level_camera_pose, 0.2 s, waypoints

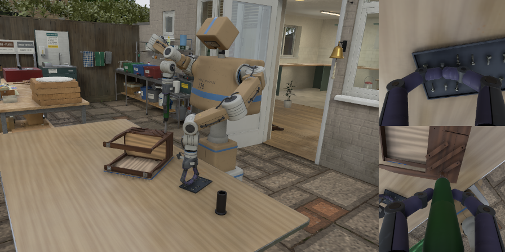R -114 358 1547, -3 100 -2, 17 2 99, 22, tips 0 -19 145, 0 20 146. L 23 646 1231, -1 100 0, 67 0 74, 0, tips 0 8 130, 0 -6 129. Base. Camera 654, 1 28 96, 100 -4 0
R471590637497600498517502599022t500500500i500500500 L506661558499600500567500574000t500500500i500500500 B500500500

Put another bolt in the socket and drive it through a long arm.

R471592637498600499517501599008t500527487i500459477 L506662558500600500567500574000t500497498i500503498
